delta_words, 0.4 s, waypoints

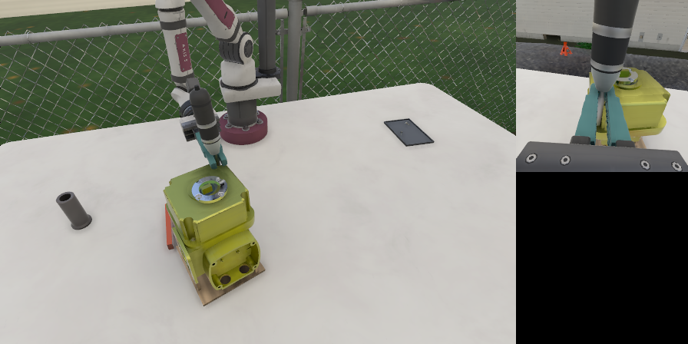R -93 354 448, 40 15 -90, -92 5 -40, 10. Camera 561, -2 65 76, 100 4 0

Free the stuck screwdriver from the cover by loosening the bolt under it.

R left 1 up 1 near 1 ccw 1 close 10
